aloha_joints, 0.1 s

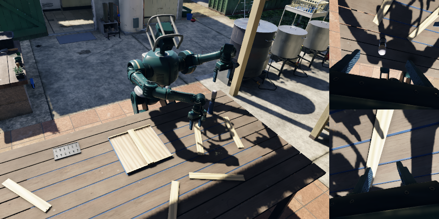R joints 100 9 -102 66 103 -85 56, 540 -20 93, 0 0 -100, 0 -100 0, 58. L joints 122 48 -86 94 -64 115 -127, 414 245 318, 0 0 -100, 0 -100 0, 110. Torso joints 257. Base. Camera 1417 -803 1104, -67 42 -61, 49 87 6
[2.136, 0.837, -1.508, 1.643, -1.126, 2.006, -2.222, 1.00, 1.747, 0.150, -1.772, 1.151, 1.799, -1.486, 0.971, 0.53, 0.257, 0.000, 0.000, 0.000]

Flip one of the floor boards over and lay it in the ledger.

[2.136, 0.837, -1.508, 1.645, -1.125, 2.007, -2.221, 1.00, 1.747, 0.152, -1.771, 1.154, 1.799, -1.486, 0.972, 0.53, 0.257, 0.004, 0.019, 0.000]
